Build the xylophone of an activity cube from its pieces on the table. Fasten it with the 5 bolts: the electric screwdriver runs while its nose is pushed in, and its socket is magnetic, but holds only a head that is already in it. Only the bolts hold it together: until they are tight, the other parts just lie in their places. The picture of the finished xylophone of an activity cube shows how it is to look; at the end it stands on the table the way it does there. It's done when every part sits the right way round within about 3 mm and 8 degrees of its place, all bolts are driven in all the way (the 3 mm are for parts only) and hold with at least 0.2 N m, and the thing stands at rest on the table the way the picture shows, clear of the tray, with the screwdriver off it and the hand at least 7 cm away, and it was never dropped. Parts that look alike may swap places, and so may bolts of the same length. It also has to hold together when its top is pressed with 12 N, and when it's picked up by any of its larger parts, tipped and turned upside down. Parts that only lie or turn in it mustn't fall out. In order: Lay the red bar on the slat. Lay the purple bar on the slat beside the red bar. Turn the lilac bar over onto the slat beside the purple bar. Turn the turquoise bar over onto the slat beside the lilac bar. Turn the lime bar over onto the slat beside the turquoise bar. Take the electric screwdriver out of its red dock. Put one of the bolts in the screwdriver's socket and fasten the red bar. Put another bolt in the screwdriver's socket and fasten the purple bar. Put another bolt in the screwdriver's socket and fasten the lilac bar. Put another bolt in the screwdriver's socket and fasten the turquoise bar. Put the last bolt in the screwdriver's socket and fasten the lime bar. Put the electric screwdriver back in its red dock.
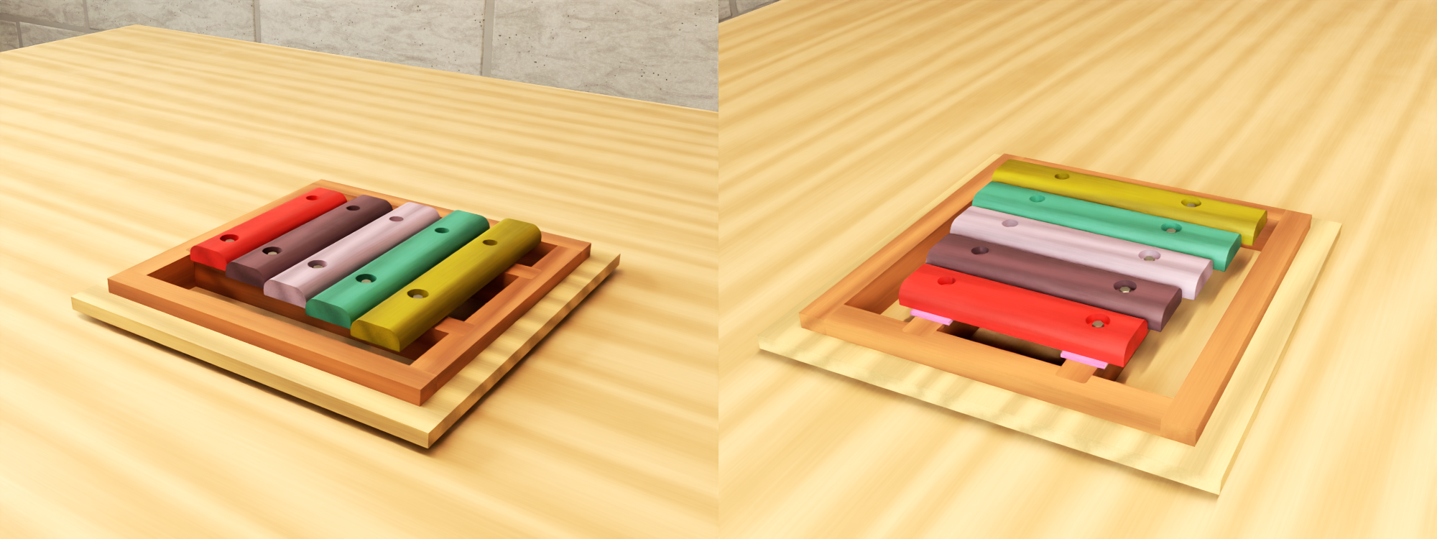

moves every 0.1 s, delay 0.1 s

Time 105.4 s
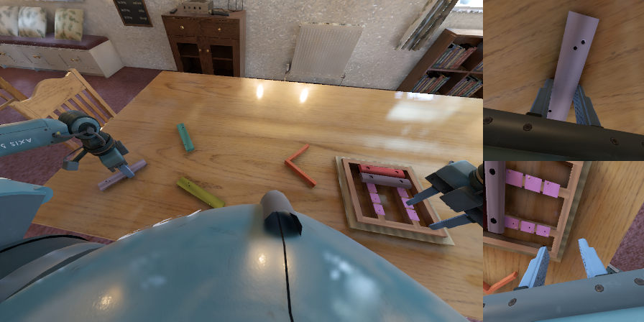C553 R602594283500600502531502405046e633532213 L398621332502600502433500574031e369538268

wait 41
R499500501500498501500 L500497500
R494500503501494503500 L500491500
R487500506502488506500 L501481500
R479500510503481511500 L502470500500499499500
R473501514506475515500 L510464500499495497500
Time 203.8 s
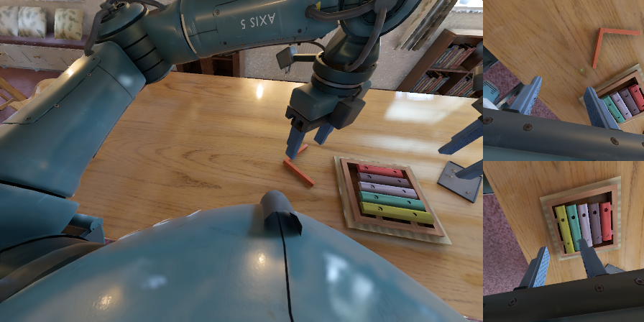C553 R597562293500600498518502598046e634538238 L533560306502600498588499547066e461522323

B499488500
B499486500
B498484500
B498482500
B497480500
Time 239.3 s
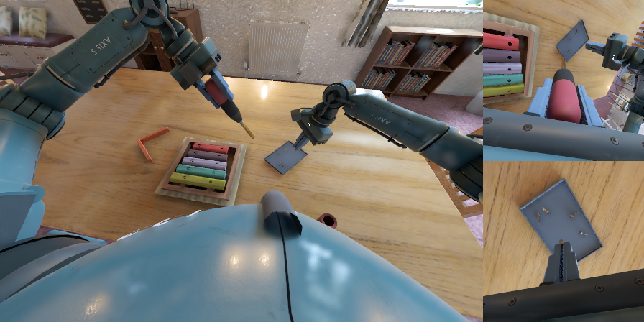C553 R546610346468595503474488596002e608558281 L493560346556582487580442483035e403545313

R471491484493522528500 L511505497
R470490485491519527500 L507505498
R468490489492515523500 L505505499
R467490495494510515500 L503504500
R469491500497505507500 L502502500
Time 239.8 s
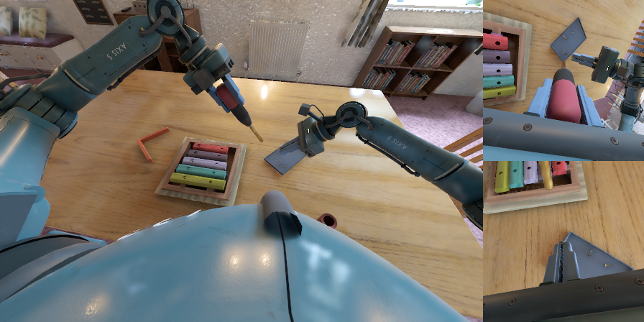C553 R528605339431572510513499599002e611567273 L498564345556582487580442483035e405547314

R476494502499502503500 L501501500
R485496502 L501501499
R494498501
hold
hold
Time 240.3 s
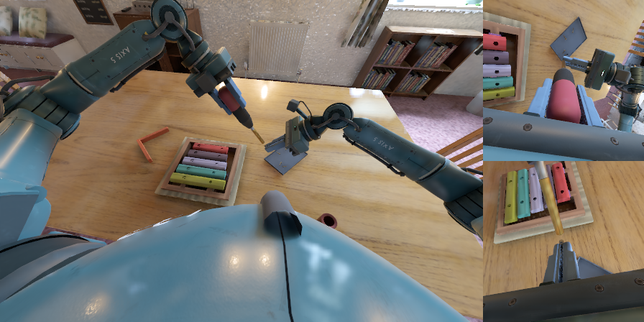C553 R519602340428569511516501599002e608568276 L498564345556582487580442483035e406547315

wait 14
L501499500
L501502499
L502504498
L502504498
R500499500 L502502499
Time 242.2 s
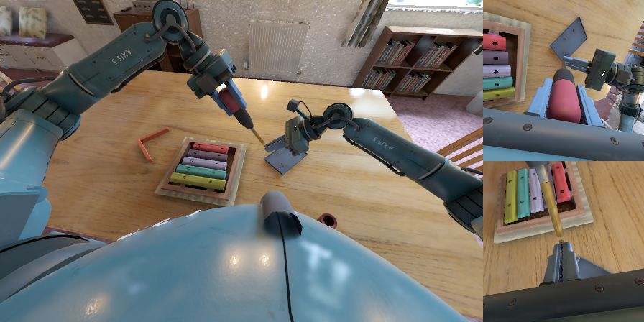C553 R519602340428569511516501599002e608568276 L499566345556582487580442483035e406548314

L501501499
L501501500
L500500500
hold
hold
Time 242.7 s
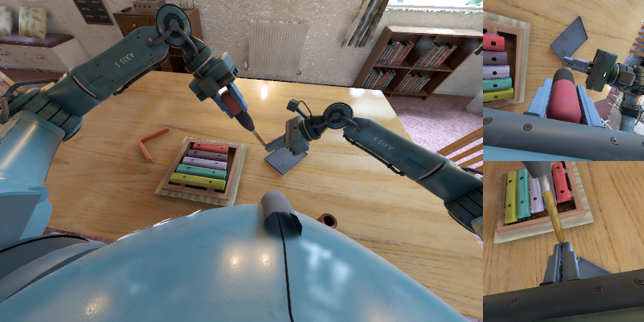C553 R519602340428569511516501599002e608568276 L500567345556582487580442483035e406548315

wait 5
L501499500
L501500500
L501500499
L501500499
L500500499503505499500
L500501499509514498500
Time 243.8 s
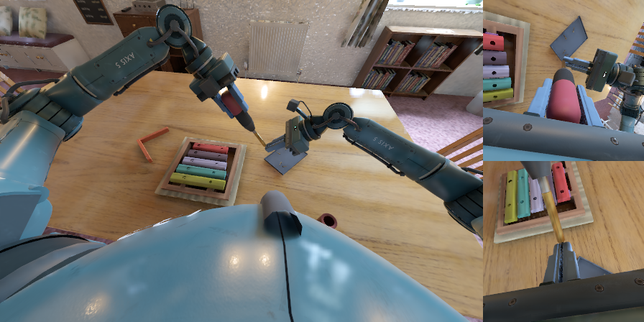C553 R520602340429569511516501599002e608568276 L500567345556582487580442482035e406548315

L500500499513519498500
L501499499514520498500
L501499500514521497500
L501500501514522497500
L501500501507510498500
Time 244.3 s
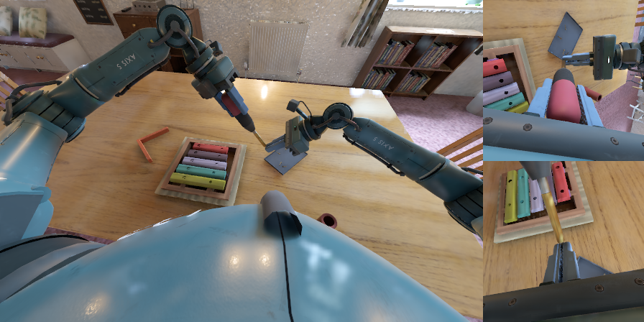C553 R520602340429569511516501599002e608568276 L500567344555582487564449443035e407550315

L500500500494491501500
L500500500485477503500
L500501500481473503500
L500501500481472503500
L500500499481472503500
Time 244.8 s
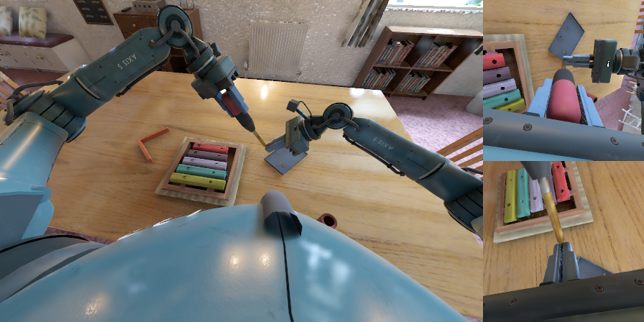C553 R520602340429569511516501599002e608568276 L500567345556582487577443471035e407549315

L501500498482473504500e498494500
L502500498481473504500
L502500499481473503500
L501500500481473503500
R499499500500500500500 L500500500485479502500
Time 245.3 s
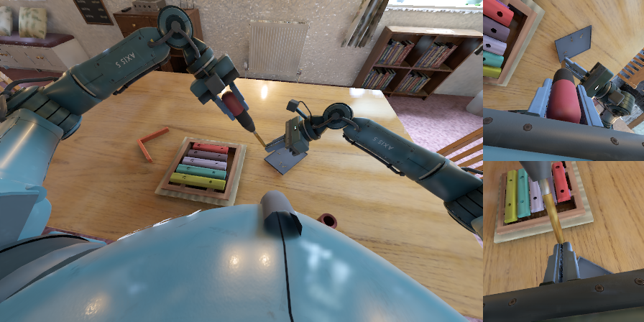C553 R519602340429569511516501599001e608568276 L500568345557581487579449532035e406547315

L500500500493490501500
hold
L501500500500500500500
hold
R500499500
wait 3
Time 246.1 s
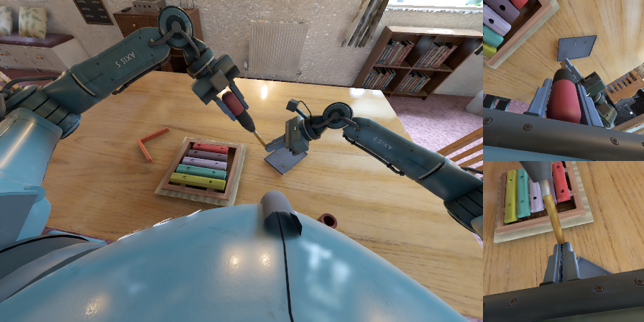C553 R519602340429569511516501599002e608568276 L500568345558581487575454548035e406547315

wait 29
R499500500500500500514
R499500500500500500508
hold
hold
hold
hold
L500498500
R505500499 L497494500
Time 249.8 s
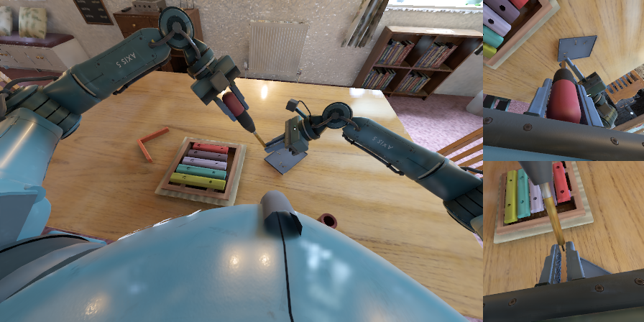C553 R519602340429569511516501599010e608568276 L500568345557581487575454548035e406547315

R511500498 L492489501
R516499497 L481490505504505504500
R516499497 L468496509509512511500
R504501500 L459502511512518516500
R488502503 L454507513513521519500
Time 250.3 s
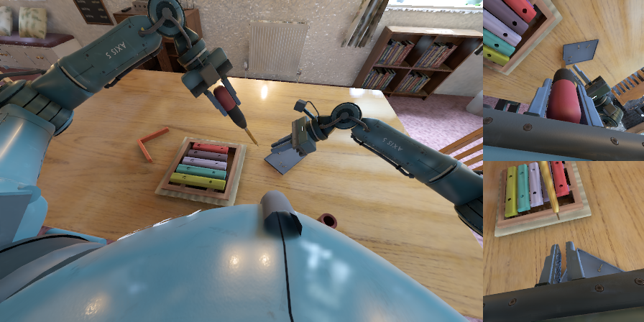C553 R525602339429569511516501599010e611567273 L490565348547588489584459535035e404542314

R473503507 L454508513512522519500
R464503510 L458508511510521518500
R458503511 L466506510507518515500
R455504511 L473504508504514512500
R455504511 L480503506503510509500
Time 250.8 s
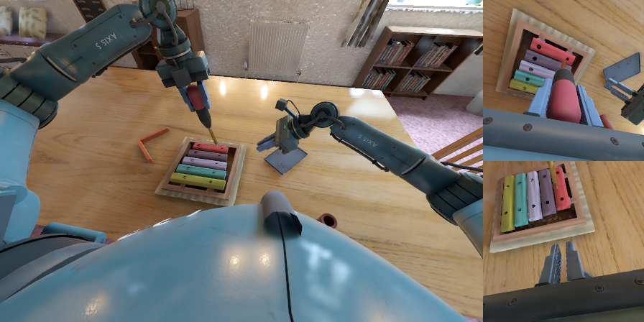C553 R508604343429570510516502599010e598569284 L469570353514599495599486495035e402539313

R453503511 L485502504502508507500
R455504510 L490501503501506505500
R456504510 L492500503501505504500
R462503510 L494500502501503503500e499494499
R468502508e471500509 L496499501501502502500
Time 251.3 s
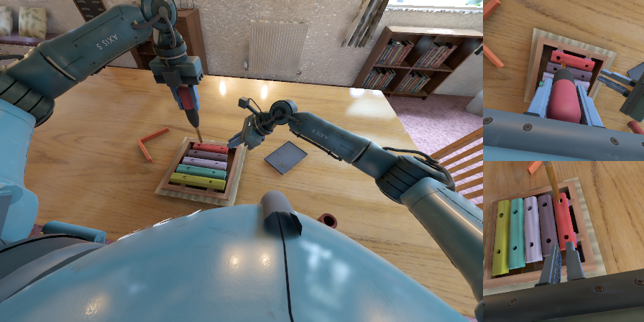C553 R483606349429570510516502599010e578569293 L463572355502600497598497482035e401537313

R477502506 L497499500501502501500e498492499
R486503504e487504504 L498500501500501501500
R493499502 L499497501e499491499
R497501500e499502501
Le499495499
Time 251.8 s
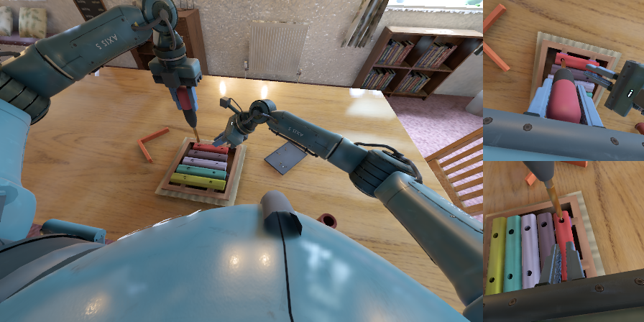C553 R474608352429569511516501599010e571570295 L461573356500600497598499480035e401537312

Re502504500
Le500496500
R501501499
hold
hold
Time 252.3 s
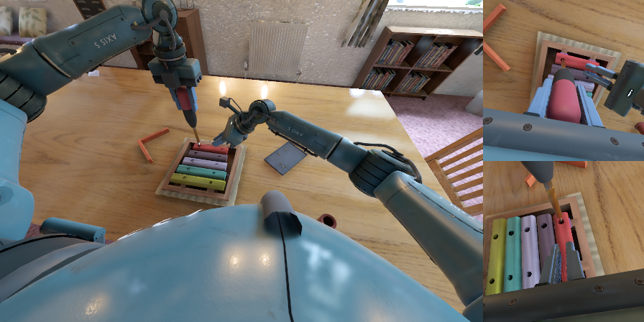C553 R474608352429569511516501599010e571570295 L461572356500600497598499480035e401535312

hold
hold
hold
hold
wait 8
R500503500 L499501500
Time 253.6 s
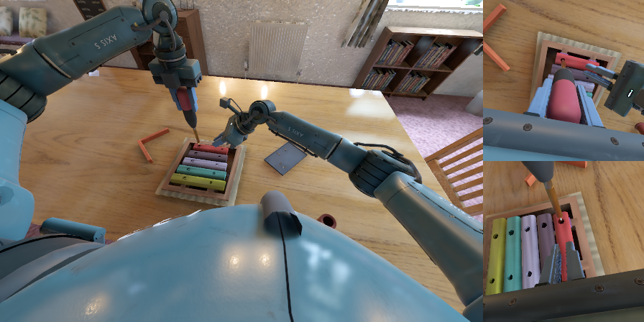C553 R474608352429570511516501599010e571570295 L461573356500600497598499480035e401535312

R499507500 L498503500
R498510500 L498504500
R498511499 L499503499
R499510499 L500502499500501501500
R500508500 L500501500
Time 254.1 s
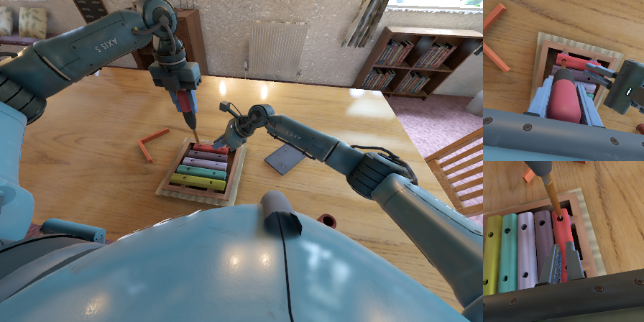C553 R474612351429570511516501599010e570572295 L461575356500600497598499480035e400536312

R500505500 L500501500500500500500
hold
L500500500
hold
L501500500
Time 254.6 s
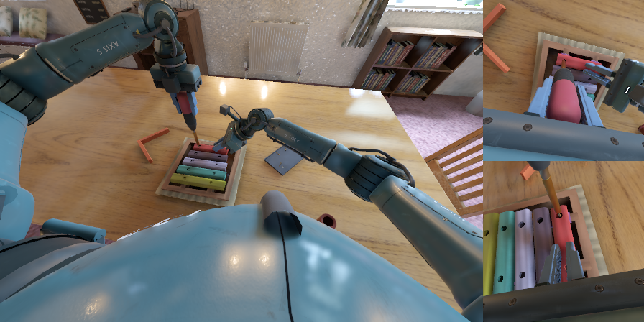C553 R474614352429569511516501599010e569572294 L461576356500600497598500480035e400537312

L501500500
hold
L500500500
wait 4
L500501500
L500502500
hold
L500502500
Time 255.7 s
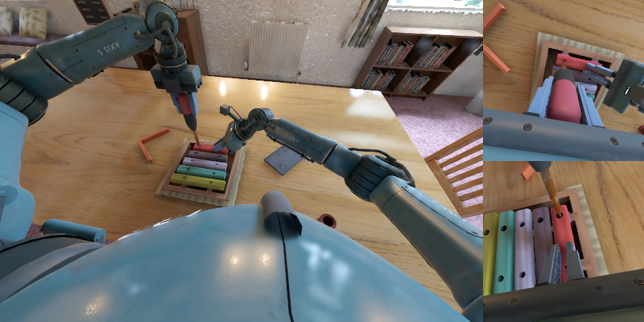C553 R474614352429569511516501599010e569573295 L461576356500600498598500480035e400537312

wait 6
L500500500
L500498500
L500498500
R500501500 L501497500
L501498499
hold
L500500500
hold
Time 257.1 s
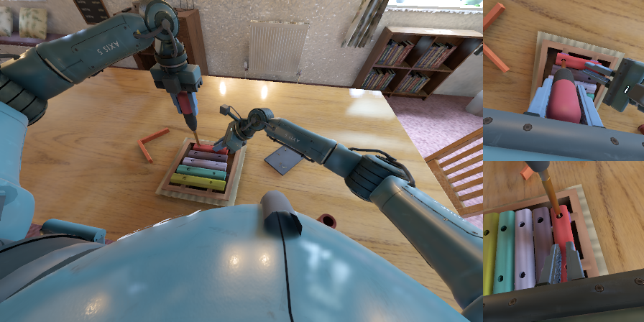C553 R474614352429569511516501599010e569572294 L461575356500600497598500480035e400537312

L500500500
L500500500
L499500500
hold
L500499500
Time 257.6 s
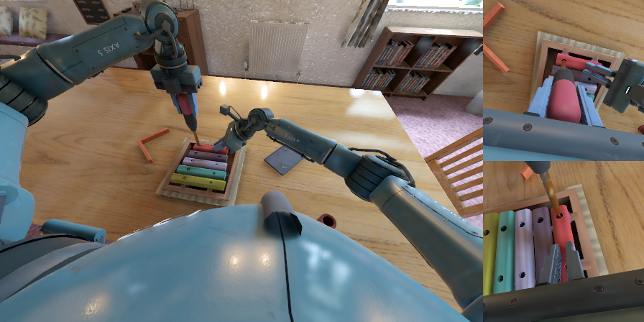C553 R474614352429569511516501599010e569572294 L461576356500600497598500480035e400537312

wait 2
L500500500
L500502500
L500504500
L500504500
L499505500
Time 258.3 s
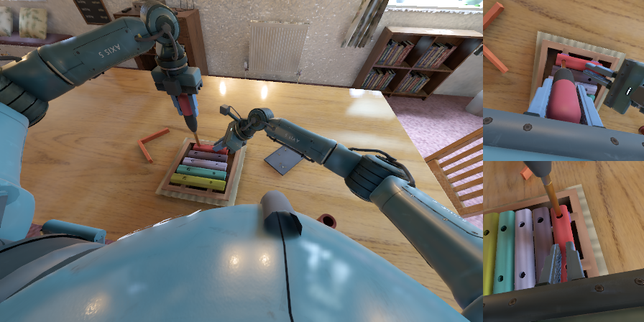C553 R474614352429569511516501599010e569572294 L461577356500600497598500480035e400537312

L499505500
L500507500
L500507500
hold
hold
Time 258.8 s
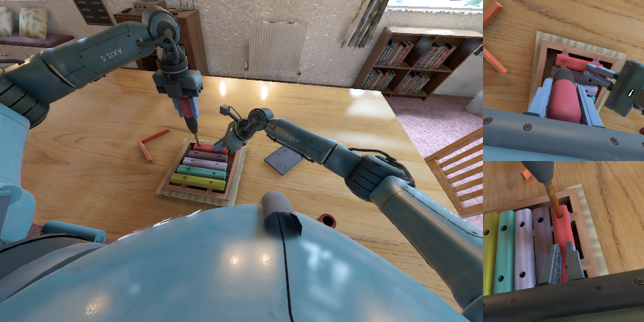C553 R474614352429569511516501599010e569573295 L461579356500600497598500480035e400538312

hold
hold
L500505500
hold
hold
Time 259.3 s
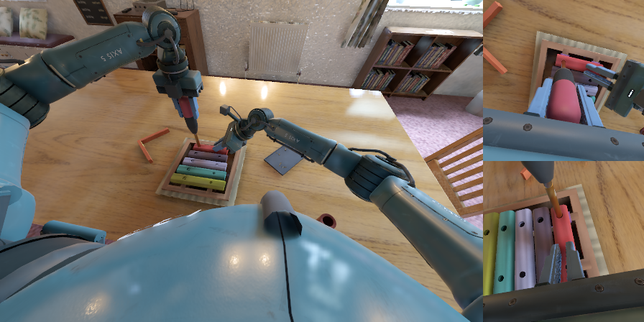C553 R474614352429569511516501599010e569573295 L461579356500600498598500480035e400538312

L500505501
hold
hold
L499505500
hold
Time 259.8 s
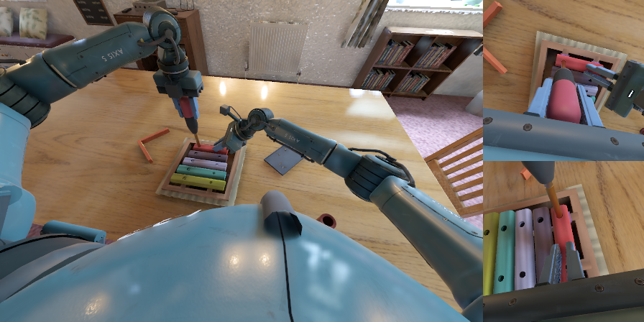C553 R474614352429569511516501599010e569573295 L461579356500600497598500480035e400538312

L500506500
hold
hold
hold
hold
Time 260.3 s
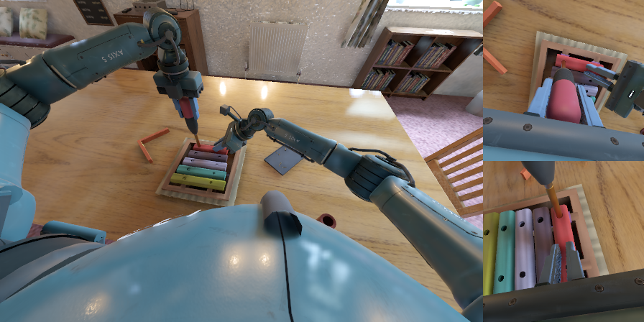C553 R474614352429569511516501599010e569573295 L461579356500600497598500480035e400538312

hold
hold
hold
hold
hold
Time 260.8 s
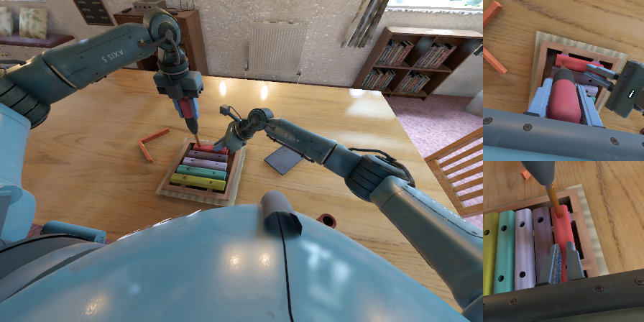C553 R474614352429569511516501599010e569573295 L461579356500600497598500480035e400538312

L499505500
hold
hold
L500505500
hold
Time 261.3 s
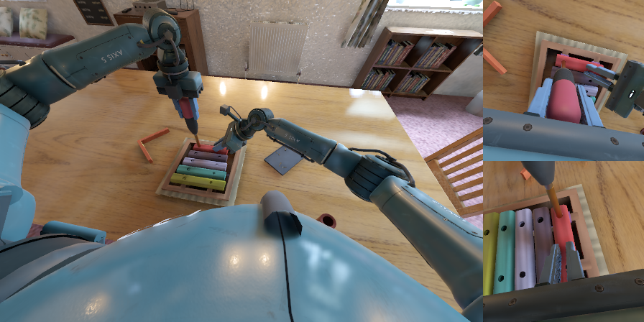C553 R474614352429569511516501599010e569573295 L461579356500600497598500480035e400538312

hold
hold
L499506500
hold
hold
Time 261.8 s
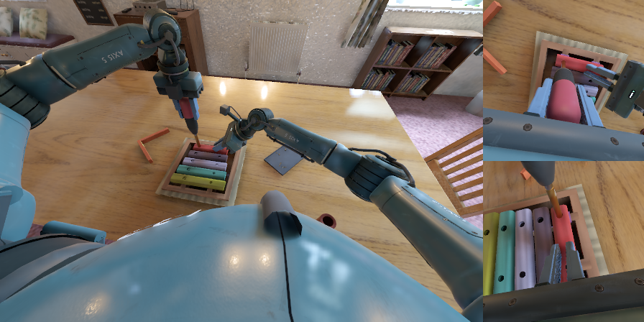C553 R474614352429569511516501599010e569573295 L461580356500600498598500480035e399538312

hold
hold
hold
hold
L500506500
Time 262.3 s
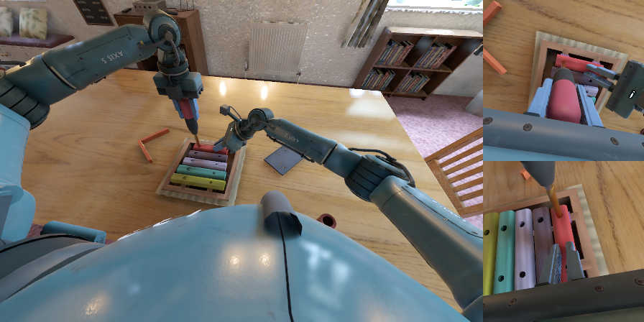C553 R474614352429569511516501599010e569573295 L461580356500600498598500480035e399538312

hold
hold
hold
hold
hold
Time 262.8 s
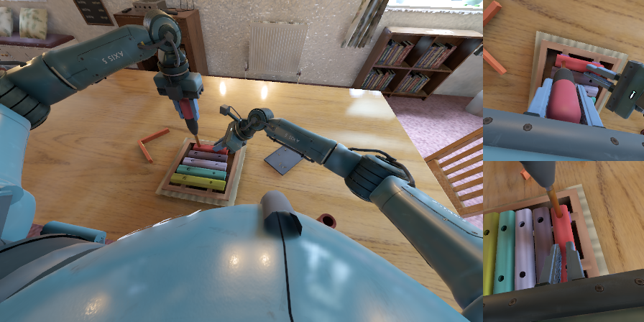C553 R474614352429569511516501599010e569573295 L461580356500600498598500480035e400539312

hold
hold
hold
hold
hold
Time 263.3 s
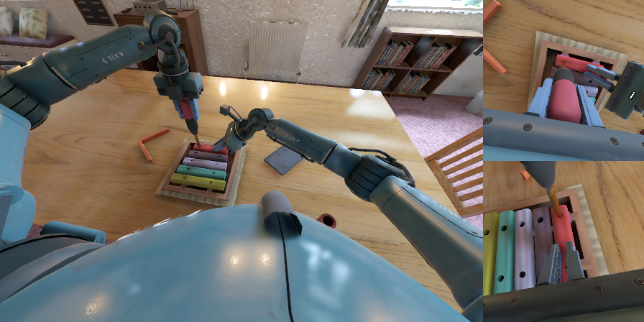C553 R474614352429569511516501599010e569573295 L461580356500600498598500480035e400539312

hold
hold
hold
hold
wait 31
L499502500
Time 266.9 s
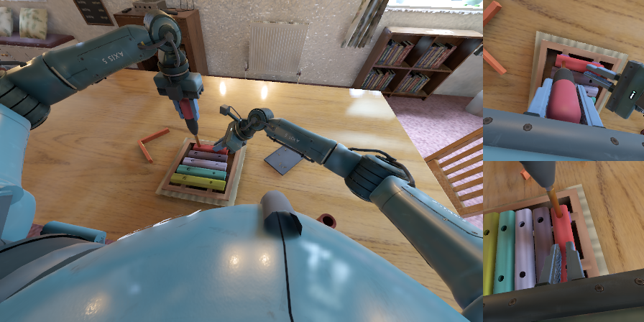C553 R474614352429569511516501599010e569573295 L461580356500600498598500480035e400539312

L500496500
L500486500
L500474500
R501498499 L504465499499500498500
R503491499 L512469496498500493500
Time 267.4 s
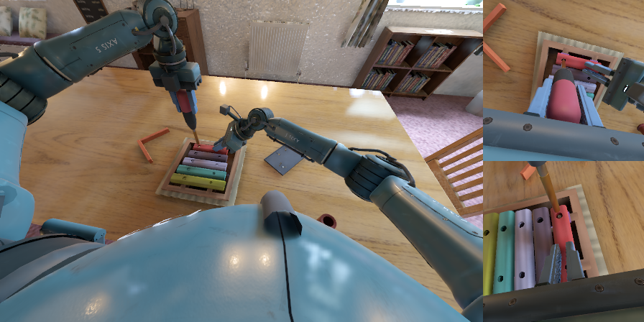C553 R474613351429570511516501599010e570572294 L462570355501600497598498480035e401535312

R508483500502499499500 L522479493497500485500
R515477501504496497500 L536487488496500475500
R525482503509491492500 L543493486495500470500
R537494505515484485500 L540495487495500472500
R543503506519479480500 L536494489496500475500
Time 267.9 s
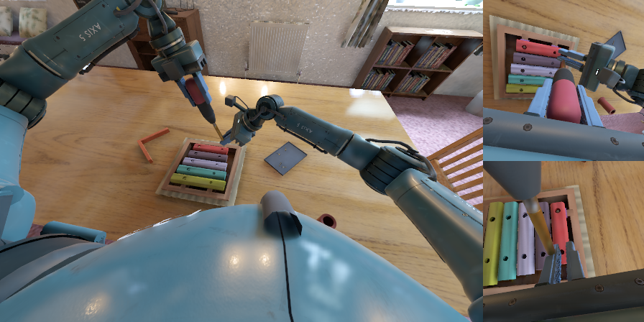C553 R486606353437577512502487599010e578565296 L478564350537592490591462481036e399539311

R545509506519476478500 L530493491496501478500
R547510507518474477500 L515497495497500486500
R550510508516473477500 L506499498
R550509507514473477500 L502499499500500497500
R550509507512472476500 L500499500500500498500
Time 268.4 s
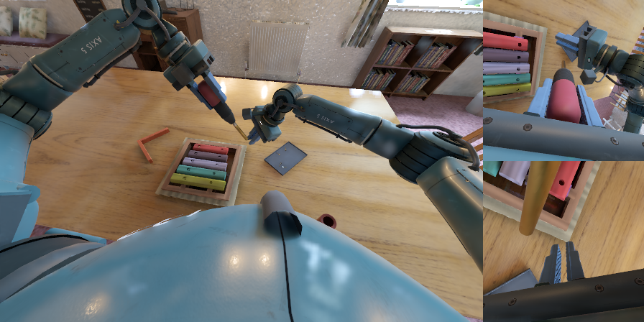C553 R513611357467593516446468578010e587556296 L486562347556582487580443483035e398543310

R549509507510472476500
R550508508508471476500
R547507507506472477500
R542506507504475480500
R533505505502480483500
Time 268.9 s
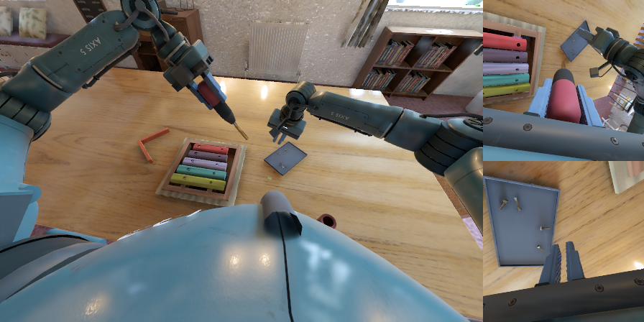C553 R540615361498598520407491535010e592549295 L486562347556582487580442483035e397543310

R522503503500487488500
R513501502500492493500
R506500501
hold
hold
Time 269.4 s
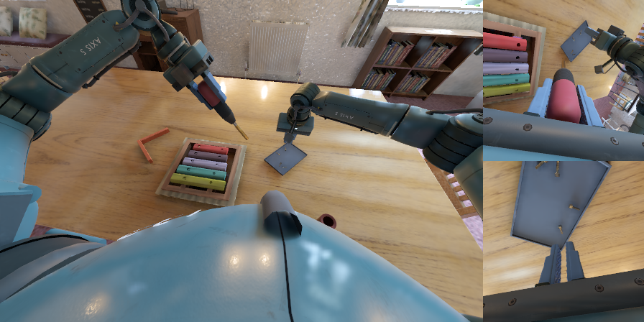C553 R547616362507598521403502522010e593548295 L486562347556582487580442483035e398543310

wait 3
R499502499
R499506498
R500511498500501500500
R500513499
R500512499
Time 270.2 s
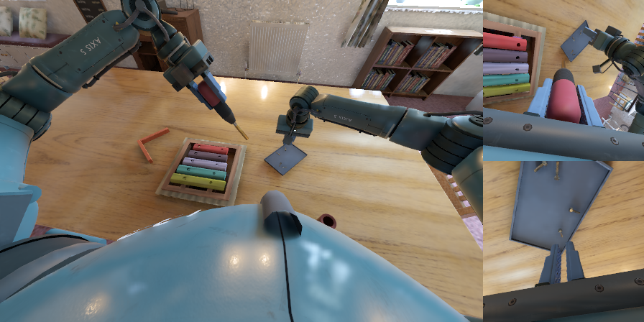C553 R547619361507598521403502523010e592550295 L486562347556582487580442483035e398543310

R499510499
R499508499
R500506500
R500504500
R500503500
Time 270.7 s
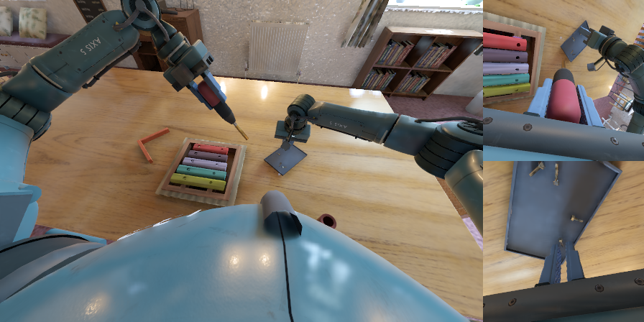C553 R546624361507598521403502523010e592552295 L486562347556582487580442483035e398543310

R500502499
R500502499
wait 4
R500502499500500500497
R500501499
hold
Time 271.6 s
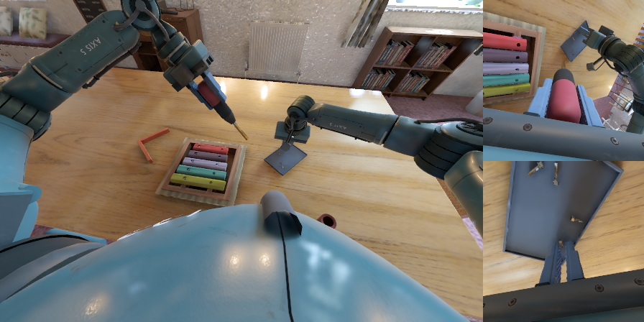C553 R546624361507597521403502523003e592552295 L486562347556582487580442483035e398543310

R501499499
R500499497499500500500
R499499495496500500500
R498500495492500501500
R499501497489500503500
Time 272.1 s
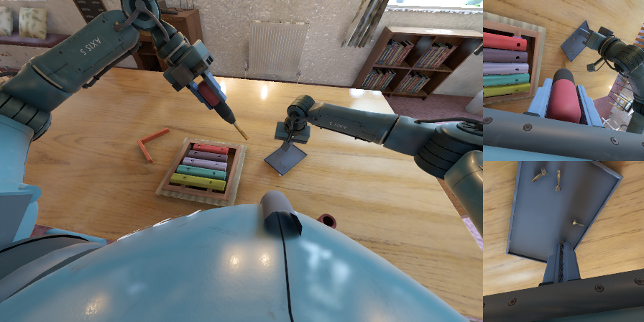C553 R546624359507599515403503523003e591552295 L486562347556582487580442483035e398543310

R499502498488500503500
R500501498490500503500
R499501498492500502500
hold
hold
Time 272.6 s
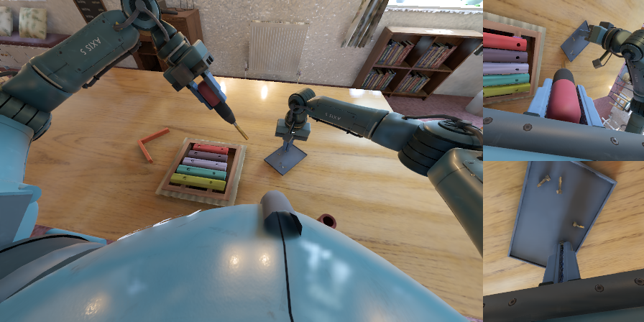C553 R545625358502600499403502523003e586553297 L486562347556582487580442483035e398543310

R501500500500500500500
hold
hold
R500500500500500500495
hold
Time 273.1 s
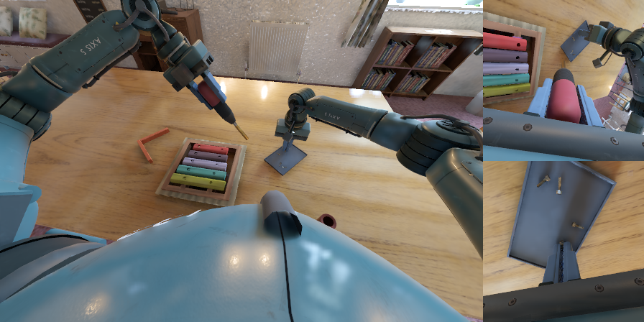C553 R546625358502600499403502523003e586553297 L486562347556582487580442483035e398543310

hold
hold
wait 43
R500497500
R500491500
R500482500500501500500
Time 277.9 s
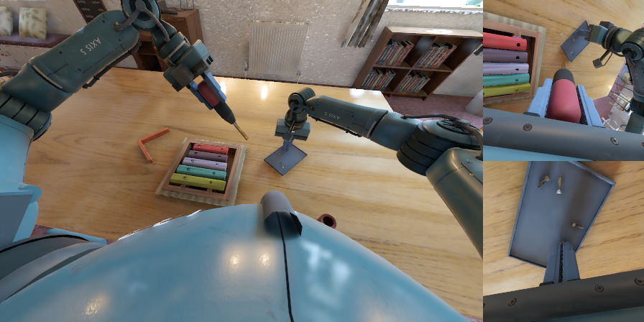C553 R546623358502600499403502523002e586552297 L486562347556582487580442483035e398543310

R499475499500504501500
R498473496500509505500
R495482491500517510500
R493490488500525514500
R491495486498529516500
